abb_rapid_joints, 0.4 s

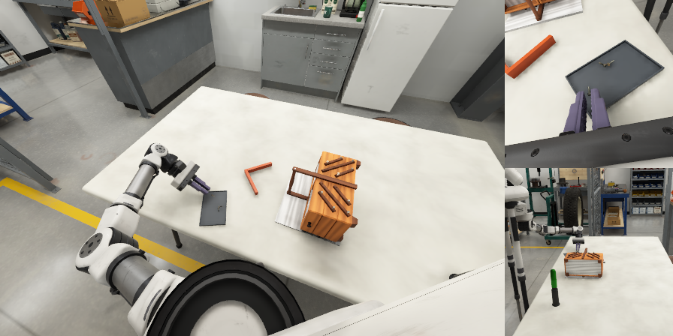R joints -54 67 87 70 63 102 107, 710 38 34, -47 -63 -61, -80 60 0, 9. Torso joints 637. Base. Head -16 49. Camera 245 -21 665, 63 -18 -76, -27 -96 0
MoveAbsJ [-54.2,67.0,87.2,70.0,63.4,102.4,107.0], vmax, fine, tool0;
g_MoveTo 9.0;
Set_torso [637.0];
Set_base [0.0,0.0,0.0];
Set_head [-15.9,49.1];

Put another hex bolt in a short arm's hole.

MoveAbsJ [-54.2,65.7,88.3,72.2,64.4,101.5,106.8], vmax, fine, tool0;
g_MoveTo 10.1;
Set_base [-0.1,-0.1,0.0];
Set_head [-15.8,49.1];
